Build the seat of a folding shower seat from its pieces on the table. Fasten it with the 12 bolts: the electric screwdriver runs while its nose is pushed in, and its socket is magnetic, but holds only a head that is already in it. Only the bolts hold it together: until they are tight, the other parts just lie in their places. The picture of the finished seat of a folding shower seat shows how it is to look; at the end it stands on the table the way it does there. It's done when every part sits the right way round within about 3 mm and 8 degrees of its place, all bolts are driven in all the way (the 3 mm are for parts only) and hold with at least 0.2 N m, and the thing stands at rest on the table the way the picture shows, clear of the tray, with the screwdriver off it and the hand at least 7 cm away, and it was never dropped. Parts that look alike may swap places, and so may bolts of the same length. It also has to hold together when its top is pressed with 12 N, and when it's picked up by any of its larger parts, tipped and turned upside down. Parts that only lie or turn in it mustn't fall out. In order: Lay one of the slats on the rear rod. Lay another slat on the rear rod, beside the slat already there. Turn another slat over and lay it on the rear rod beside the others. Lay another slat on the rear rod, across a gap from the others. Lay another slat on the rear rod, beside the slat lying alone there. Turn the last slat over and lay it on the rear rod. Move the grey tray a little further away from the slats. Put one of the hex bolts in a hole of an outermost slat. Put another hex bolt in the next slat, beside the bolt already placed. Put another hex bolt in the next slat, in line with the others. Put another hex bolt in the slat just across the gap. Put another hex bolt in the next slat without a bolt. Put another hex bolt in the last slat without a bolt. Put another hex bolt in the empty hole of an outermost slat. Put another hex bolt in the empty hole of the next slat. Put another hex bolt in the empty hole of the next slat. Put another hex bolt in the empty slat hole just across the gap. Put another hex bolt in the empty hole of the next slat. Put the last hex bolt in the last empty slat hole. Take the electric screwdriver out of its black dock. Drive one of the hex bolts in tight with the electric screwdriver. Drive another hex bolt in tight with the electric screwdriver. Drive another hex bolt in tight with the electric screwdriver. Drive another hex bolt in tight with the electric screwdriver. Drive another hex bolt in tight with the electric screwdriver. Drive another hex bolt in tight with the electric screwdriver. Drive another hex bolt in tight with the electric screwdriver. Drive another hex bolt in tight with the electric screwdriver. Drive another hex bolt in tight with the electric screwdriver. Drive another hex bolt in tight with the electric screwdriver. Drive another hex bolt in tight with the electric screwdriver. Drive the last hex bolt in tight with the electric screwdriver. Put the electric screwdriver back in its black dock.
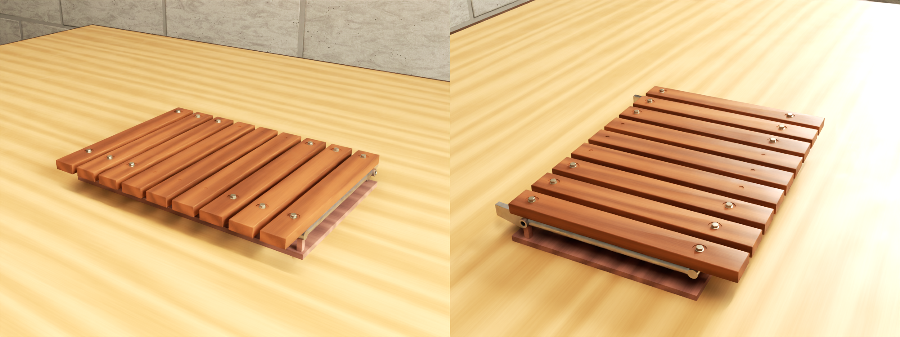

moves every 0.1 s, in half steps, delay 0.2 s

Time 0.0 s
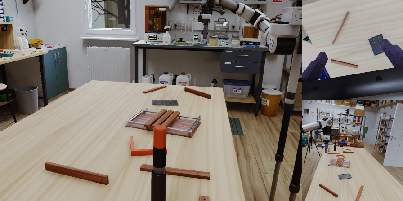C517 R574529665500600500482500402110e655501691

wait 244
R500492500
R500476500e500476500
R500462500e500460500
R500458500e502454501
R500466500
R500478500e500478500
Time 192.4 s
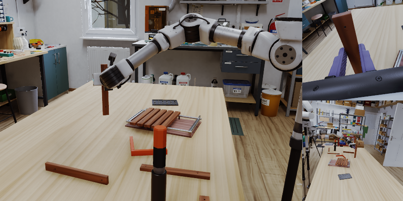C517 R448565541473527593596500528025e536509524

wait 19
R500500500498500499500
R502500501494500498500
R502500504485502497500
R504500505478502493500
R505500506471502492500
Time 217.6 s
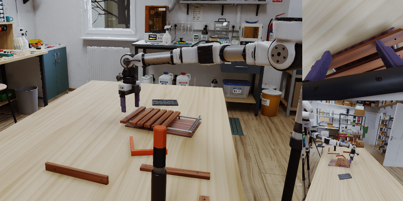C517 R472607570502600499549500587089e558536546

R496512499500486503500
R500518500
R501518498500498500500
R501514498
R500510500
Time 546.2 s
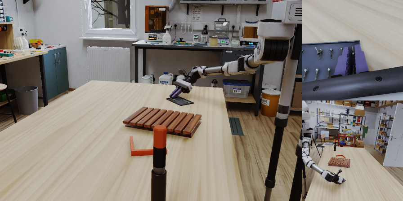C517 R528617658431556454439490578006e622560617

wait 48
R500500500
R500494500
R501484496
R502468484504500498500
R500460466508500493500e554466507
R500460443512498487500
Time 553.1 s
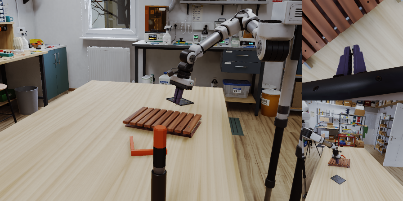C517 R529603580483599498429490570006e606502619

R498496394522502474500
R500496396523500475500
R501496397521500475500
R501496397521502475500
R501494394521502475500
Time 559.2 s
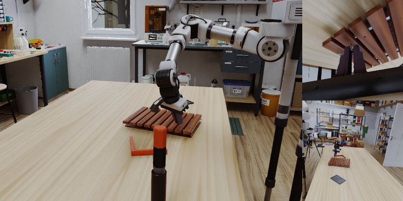C517 R527606524529589536428495569006e541510576

R500506500
R502504501
R502502501
R499502502
R498502499
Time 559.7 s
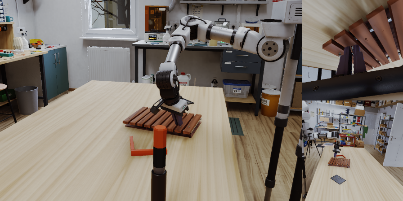C517 R528607524529589536428495569006e541511576

R498500496
R500500497
R501502498
R503502500
hold
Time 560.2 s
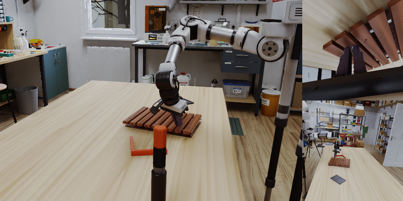C517 R527607523529589536428495569006e540511576

R502502501
R500500503
R499500502
hold
R500502500
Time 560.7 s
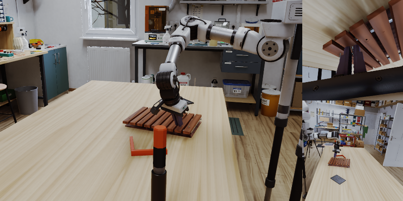C517 R528607524529589536428495569006e540511576

R502504501
R502504501
R502504501
R500504500
R500504500
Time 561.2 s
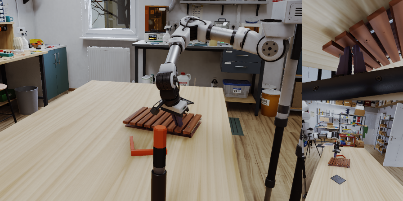C517 R528608524529589536428495569006e540512576

hold
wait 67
R500500500500500500515
R500500500500500500503
R500500500500500500506
hold
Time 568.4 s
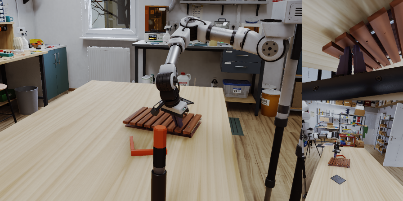C517 R528609524529589536428495569013e540512576

hold
Re499492494
Re497474483
R500500500e496464475
R500496500
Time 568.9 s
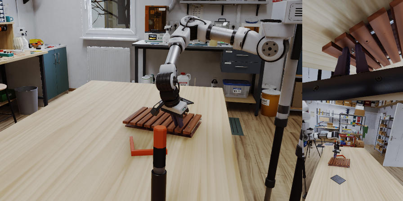C517 R528609524529589536428495569012e540510574

R500490500
R501484506
R504476515496502502500
R506476532490506507500
R510482554483510513500e559482585
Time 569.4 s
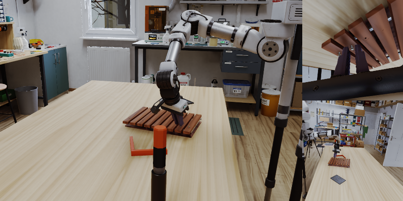C517 R528605526528590534429496570012e542504575

R512492575479512515500e585506617
R512500588476514519500e610512625
R513506591473514523500
R517506589473514523500
R519506589475514524500
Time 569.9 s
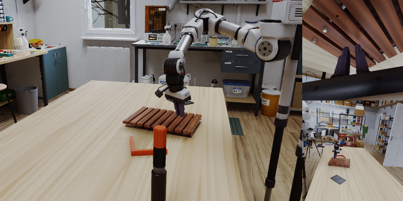C517 R531603545516598514437499578012e567503603

R522502593475514524500
R522500595477514525500
R520502594477514525500
R517502592477512525500
R513502591478512526500
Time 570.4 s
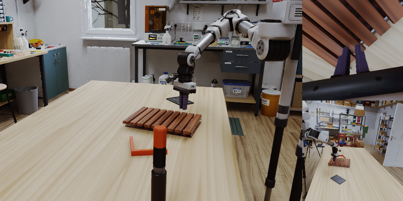C517 R537604570493599490447505585012e608504620

R512502593480512527500
R513502594480512527500
R515502595480512527500
R517504592482510529500
R519508593483510530500
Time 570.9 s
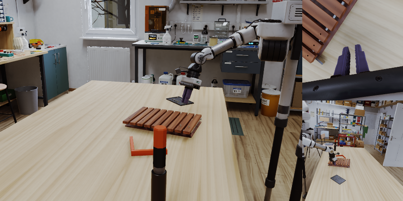C517 R541604597464589472456510589012e643517619

R516512596483510530500
R514516599484510533500
R513522601484510533500
R515526595486508532500e518580476
R516526586489508529500e502544487
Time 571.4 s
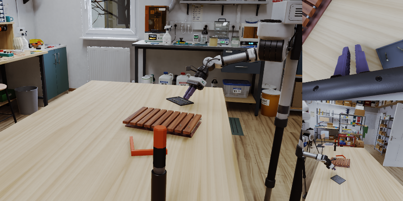C517 R545608621439571465461512591012e662543610

R515522571492508524500
R509518549495506516500
R504512525499502509500
R500504510499500504500
hold
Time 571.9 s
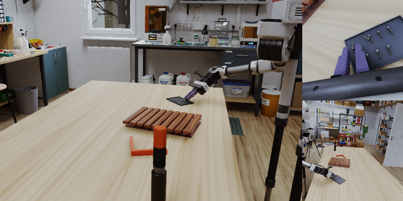C517 R548613638425556464463511592012e662555607

R500500500
hold
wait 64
R495502496
R490506493
R484508488
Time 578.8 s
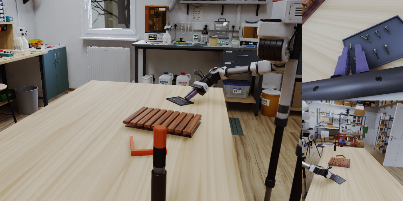C517 R547613638425555464463510592012e661556607

R481510486
R482510487
R487508491
R492504494
hold
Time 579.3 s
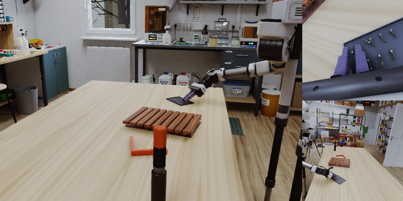C517 R543615635425555464463510592012e659557608

hold
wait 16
R500502500
hold
R501504498
R501506498
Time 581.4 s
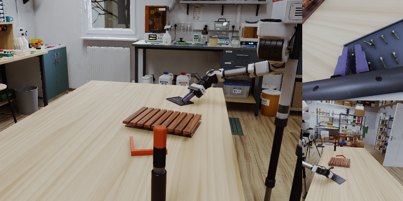C517 R543616634425555464463510592012e659557608

hold
hold
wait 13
R500502497
hold
hold
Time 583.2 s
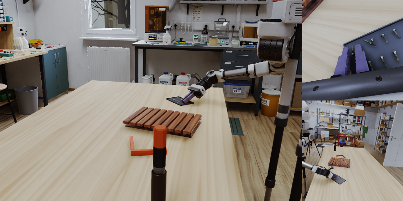C517 R543617634425555464463510592012e659558607

R500502500
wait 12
R500502500
hold
R500504500
hold
hold
hold
R500504500501498498500
hold
hold
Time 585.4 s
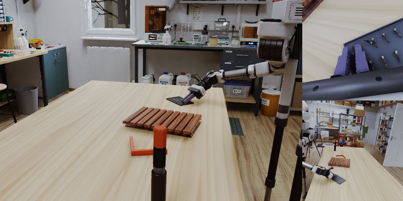C517 R543617634425555464463511592012e659558607

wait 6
R500504500501500498488
hold
hold
hold
hold
